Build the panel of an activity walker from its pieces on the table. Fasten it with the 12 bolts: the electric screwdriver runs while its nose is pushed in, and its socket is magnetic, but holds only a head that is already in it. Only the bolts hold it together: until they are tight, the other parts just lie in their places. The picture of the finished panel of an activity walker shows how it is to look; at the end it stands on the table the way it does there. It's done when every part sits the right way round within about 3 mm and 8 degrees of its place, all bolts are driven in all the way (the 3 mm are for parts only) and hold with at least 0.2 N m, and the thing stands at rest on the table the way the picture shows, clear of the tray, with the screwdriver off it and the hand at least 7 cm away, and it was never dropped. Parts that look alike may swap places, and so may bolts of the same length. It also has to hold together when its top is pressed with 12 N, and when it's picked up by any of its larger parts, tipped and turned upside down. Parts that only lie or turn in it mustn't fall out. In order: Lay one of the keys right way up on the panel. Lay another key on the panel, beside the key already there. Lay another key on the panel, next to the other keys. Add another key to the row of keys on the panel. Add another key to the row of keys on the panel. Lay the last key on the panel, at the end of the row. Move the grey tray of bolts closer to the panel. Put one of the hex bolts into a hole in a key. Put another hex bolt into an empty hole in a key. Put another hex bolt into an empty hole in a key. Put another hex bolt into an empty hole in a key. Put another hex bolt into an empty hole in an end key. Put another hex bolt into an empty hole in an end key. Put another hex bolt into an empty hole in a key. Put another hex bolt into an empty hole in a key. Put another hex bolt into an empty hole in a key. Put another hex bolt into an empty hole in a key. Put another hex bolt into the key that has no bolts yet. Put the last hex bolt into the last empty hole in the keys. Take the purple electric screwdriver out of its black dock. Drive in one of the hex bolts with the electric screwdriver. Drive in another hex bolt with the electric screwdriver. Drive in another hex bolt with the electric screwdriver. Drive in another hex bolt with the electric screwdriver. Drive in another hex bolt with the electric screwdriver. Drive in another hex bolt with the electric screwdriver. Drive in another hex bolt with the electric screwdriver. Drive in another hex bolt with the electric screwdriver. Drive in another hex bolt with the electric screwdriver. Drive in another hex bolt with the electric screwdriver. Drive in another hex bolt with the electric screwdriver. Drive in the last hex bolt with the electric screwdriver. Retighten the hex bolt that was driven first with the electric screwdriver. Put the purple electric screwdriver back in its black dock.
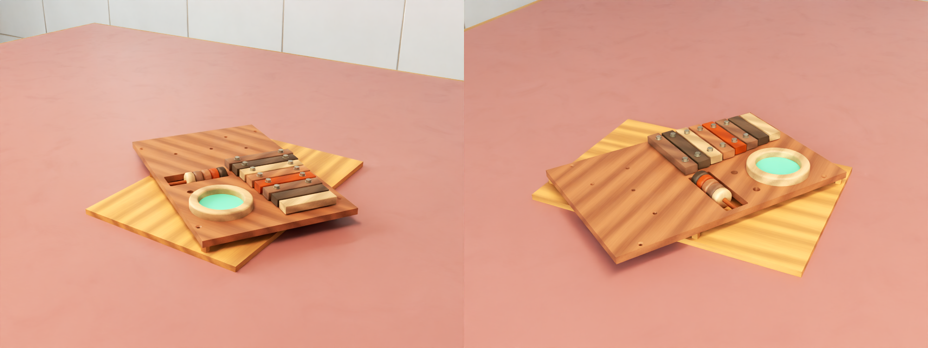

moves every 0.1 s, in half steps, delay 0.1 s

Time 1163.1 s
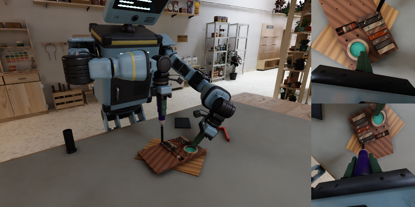C518 R504570432500600500537500407034e434514402 L539607423447584506512500599000e560548495

hold
hold
hold
hold
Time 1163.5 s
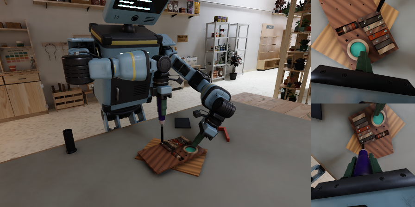C518 R504570432500600500537500407034e434514402 L539607423447584506512500599000e560548495

hold
hold
hold
hold
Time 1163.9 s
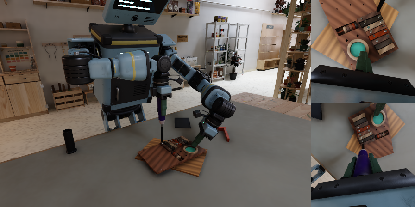C518 R504570432500600500537500407034e434514402 L539607423447584506512500599000e560548495

hold
hold
hold
hold
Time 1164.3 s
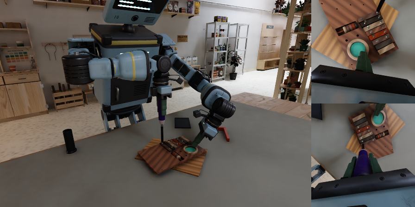C518 R504570432500600500537500407034e434514402 L539607423447584506512500599000e560548495

hold
hold
hold
hold
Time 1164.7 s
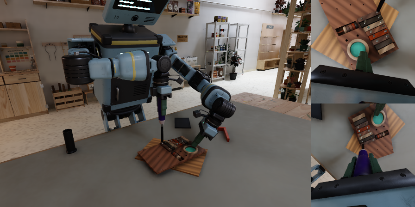C518 R504570432500600500537500407034e434514402 L539607423447584506512500599000e560548495

hold
hold
hold
hold
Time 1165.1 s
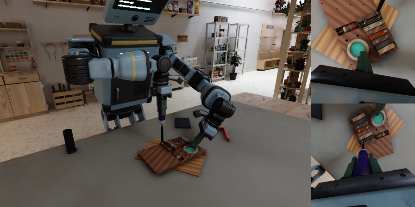C518 R504570432500600500537500407034e434514402 L539607423447584506512500599000e560548495

hold
hold
hold
hold
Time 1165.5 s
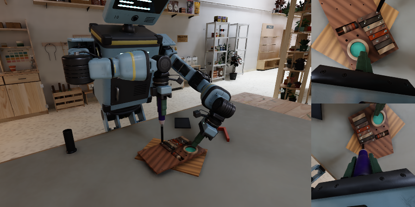C518 R504570432500600500537500407034e434514402 L539607423447584506512500599000e560548495

hold
hold
hold
hold
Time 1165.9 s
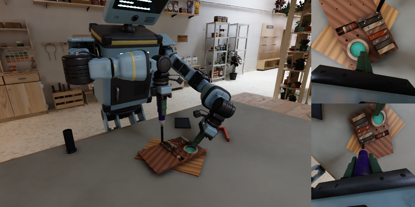C518 R504570432500600500537500407034e434514402 L539607423447584506512500599000e560548495

hold
hold
hold
hold
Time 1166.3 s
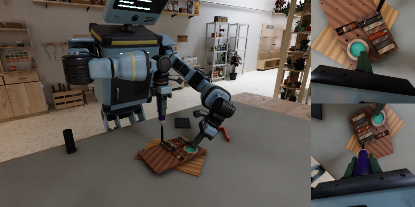C518 R504570432500600500537500407034e434514402 L539607423447584506512500599000e560548495

hold
hold
hold
hold
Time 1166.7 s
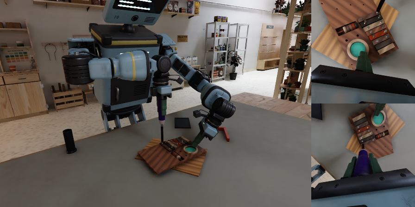C518 R504570432500600500537500407034e434514402 L539607423447584506512500599000e560548495

hold
hold
hold
hold
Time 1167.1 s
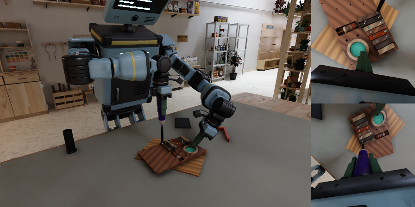C518 R504570432500600500537500407034e434514402 L539607423447584506512500599000e560548495

hold
R500496500
R499494498
R497494492
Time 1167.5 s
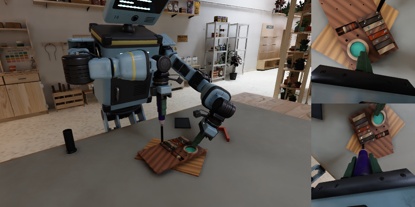C518 R504570433500600500537500407034e433514402 L539607423447584506512500599000e560548495

R496498488
R494500487
R493500488
R497498492
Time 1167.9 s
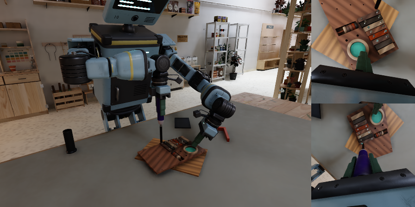C518 R503569430500600500537500407034e432514401 L539607423447584506512500599000e560548495

hold
hold
hold
hold
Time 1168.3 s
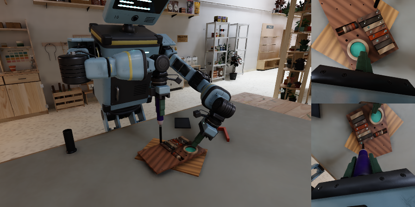C518 R503569430500600500537500407034e431514401 L539607423447584506512500599000e560548495

hold
hold
hold
hold
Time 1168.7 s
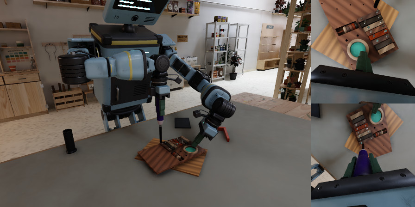C518 R503569430500600500537500407034e431514401 L539607423447584506512500599000e560548495

hold
hold
hold
hold
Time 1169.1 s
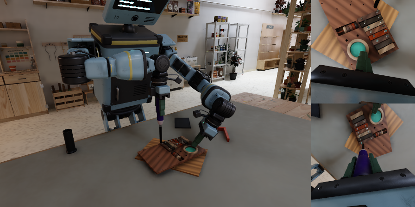C518 R503569430500600500537500407034e431514401 L539607423447584506512500599000e560548495

hold
hold
hold
hold
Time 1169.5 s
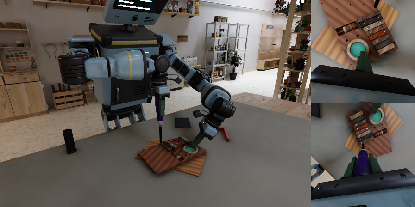C518 R503569430500600500537500407034e431514401 L539607423447584506512500599000e560548495

hold
hold
hold
hold
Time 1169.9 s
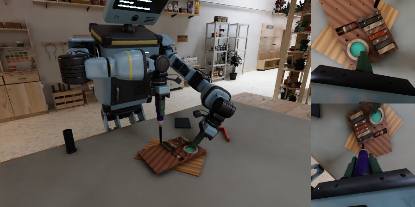C518 R503569430500600500537500407034e431514401 L539607423447584506512500599000e560548495

hold
hold
hold
hold
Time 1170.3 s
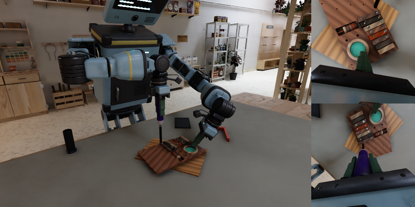C518 R503569430500600500537500407034e431514401 L539607423447584506512500599000e560548495

hold
hold
hold
hold
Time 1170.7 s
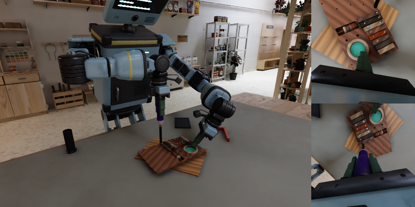C518 R503569430500600500537500407034e431514401 L539607423447584506512500599000e560548495

hold
hold
hold
hold
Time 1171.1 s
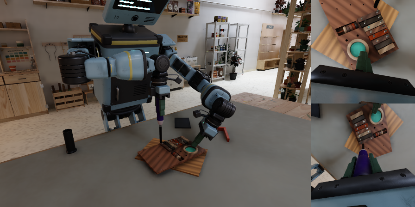C518 R503569430500600500537500407034e431514401 L539607423447584506512500599000e560548495

hold
hold
hold
hold
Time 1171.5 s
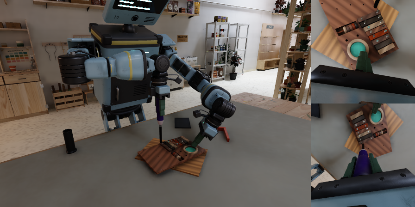C518 R503569430500600500537500407034e431514401 L539607423447584506512500599000e560548495

hold
hold
hold
hold
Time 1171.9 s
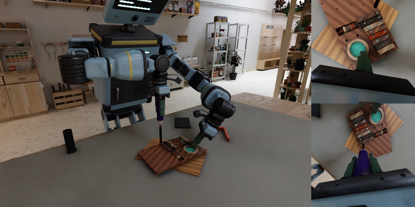C518 R503569430500600500537500407034e431514401 L539607423447584506512500599000e560548495

hold
hold
hold
hold
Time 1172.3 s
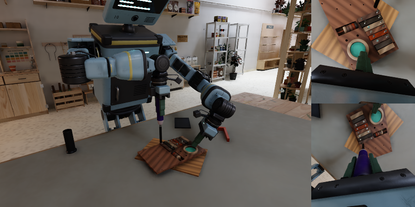C518 R503569430500600500537500407034e431514401 L539607423447584506512500599000e560548495

hold
hold
hold
hold
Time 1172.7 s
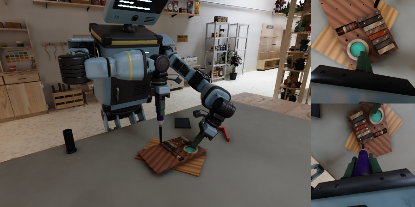C518 R503569430500600500537500407034e431514401 L539607423447584506512500599000e560548495

hold
hold
hold
hold
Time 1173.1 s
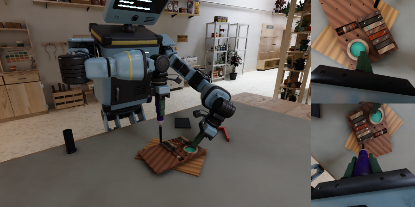C518 R503569430500600500537500407034e431514401 L539607423447584506512500599000e560548495

hold
hold
hold
hold
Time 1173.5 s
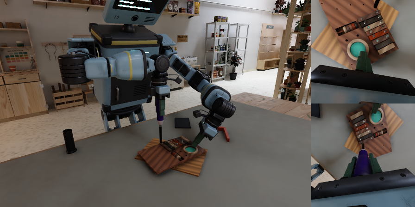C518 R503569430500600500537500407034e431514401 L539607423447584506512500599000e560548495

hold
R502500503
R505500506
R507502509
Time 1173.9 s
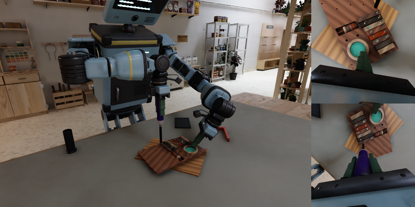C518 R503569431500600500537500407034e432514401 L539607423447584506512500599000e560548495

R507502509
R506502508
hold
R503502500
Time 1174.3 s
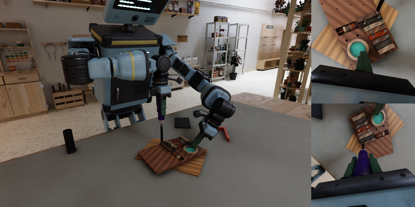C518 R504570433500600500537500407034e433514402 L539607423447584506512500599000e560548495

R502502499
R502502499
hold
hold
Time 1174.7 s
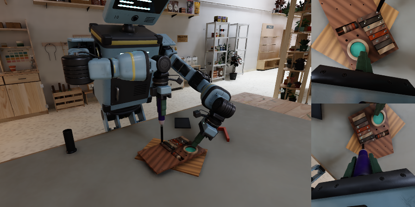C518 R504570433500600500537500407034e433514402 L539607423447584506512500599000e560548495

hold
hold
hold
hold
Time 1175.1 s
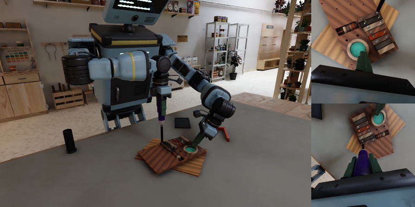C518 R504570433500600500537500407034e433514402 L539607423447584506512500599000e560548495

hold
hold
hold
hold
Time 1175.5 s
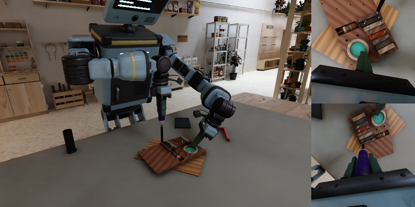C518 R504570433500600500537500407034e433514402 L539607423447584506512500599000e560548495

hold
hold
hold
hold
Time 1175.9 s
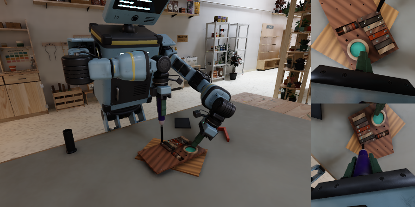C518 R504570433500600500537500407034e433514402 L539607423447584506512500599000e560548495

hold
hold
hold
hold
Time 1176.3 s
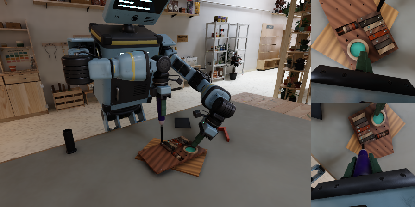C518 R504570433500600500537500407034e433514402 L539607423447584506512500599000e560548495

hold
hold
hold
hold
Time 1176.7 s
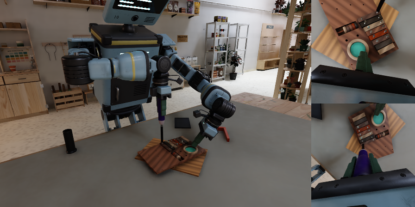C518 R504570433500600500537500407034e433514402 L539607423447584506512500599000e560548495

hold
hold
hold
hold
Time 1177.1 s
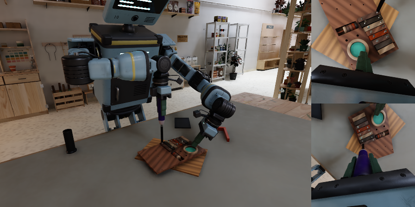C518 R504570433500600500537500407034e433514402 L539607423447584506512500599000e560548495

hold
hold
hold
hold
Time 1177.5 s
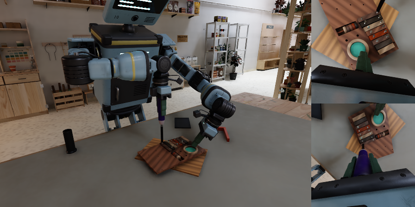C518 R504570433500600500537500407034e433514402 L539607423447584506512500599000e560548495

hold
hold
hold
hold
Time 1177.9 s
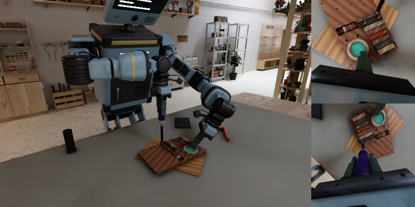C518 R504570433500600500537500407034e433514402 L539607423447584506512500599000e560548495

hold
R502500499
R502502499
hold
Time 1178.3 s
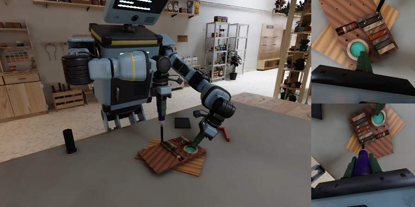C518 R504571433501600500537500407034e433515402 L539607423447584506512500599000e560548495

hold
hold
hold
hold
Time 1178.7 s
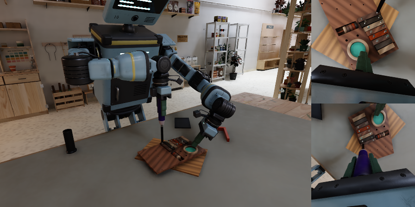C518 R504571433501600500537500407034e433515402 L539607423447584506512500599000e560548495

hold
hold
hold
hold
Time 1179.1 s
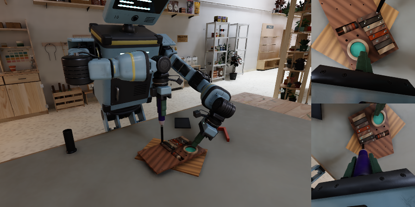C518 R504571433501600500537500407034e433515402 L539607423447584506512500599000e560548495

hold
hold
hold
hold
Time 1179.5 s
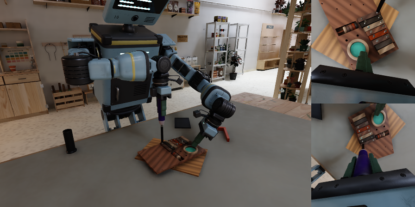C518 R504571433501600500537500407034e433515402 L539607423447584506512500599000e560548495

hold
hold
hold
hold
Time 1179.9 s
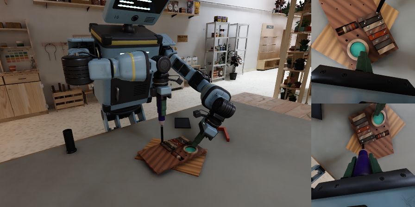C518 R504571433501600500537500407034e433515402 L539607423447584506512500599000e560548495

hold
hold
hold
hold
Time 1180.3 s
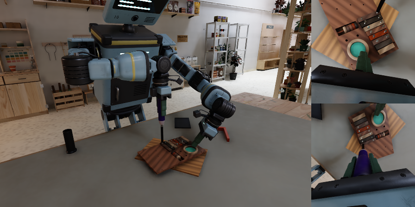C518 R504571433501600500537500407034e433515402 L539607423447584506512500599000e560548495

hold
hold
hold
hold
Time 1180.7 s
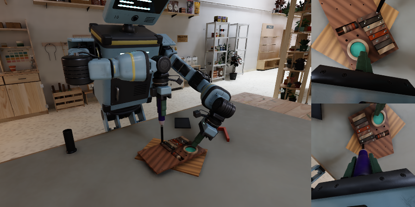C518 R504571433501600500537500407034e433515402 L539607423447584506512500599000e560548495

hold
hold
hold
hold
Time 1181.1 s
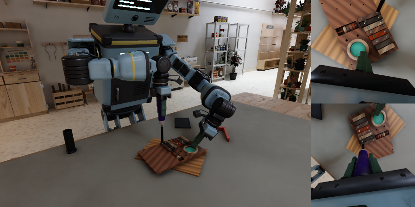C518 R504571433501600500537500407034e433515402 L539607423447584506512500599000e560548495

hold
hold
hold
hold
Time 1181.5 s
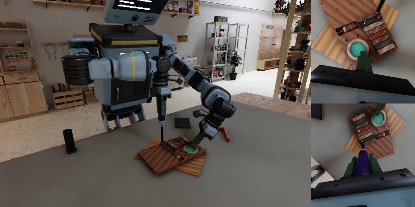C518 R504571433501600500537500407034e433515402 L539607423447584506512500599000e560548495

hold
hold
hold
hold
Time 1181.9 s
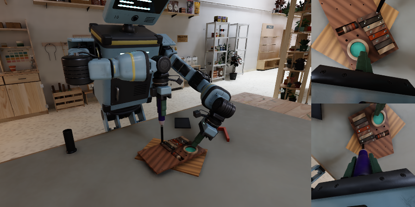C518 R504571433501600500537500407034e433515402 L539607423447584506512500599000e560548495

hold
hold
R502500499
hold
